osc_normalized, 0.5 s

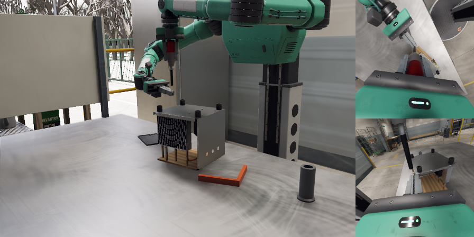R 479 -158 225, 0 98 -18, 100 0 0, 2. L 476 -151 370, 0 0 -100, -69 72 0, 34. Camera 1343 864 438, -64 -73 -24, -75 67 -3

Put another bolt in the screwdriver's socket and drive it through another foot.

[0.000, 0.000, 0.000, 0.000, 0.000, 0.000, 0.99, 0.022, 0.028, -0.100, 0.014, 0.005, -0.098, 0.56]
